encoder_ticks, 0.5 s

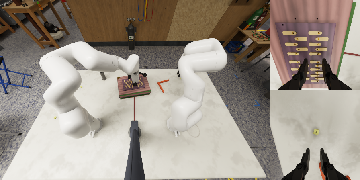R joints 29 30 -49 116 31 47 48, 554 -479 78, 1 0 -100, -100 -7 -1, 27. L joints 60 11 -18 122 5 47 -40, 416 -2 122, 0 -1 -100, -98 -18 0, 37. Camera -91 -1 794, 53 -1 -85, -1 -100 0
2374,2384,1492,3369,2396,2587,2595,27,2733,2177,1846,3440,2103,2579,1589,37

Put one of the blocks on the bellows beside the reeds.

2244,2401,1596,3314,2343,2606,2194,27,2684,2047,1808,3507,2051,2674,1610,27
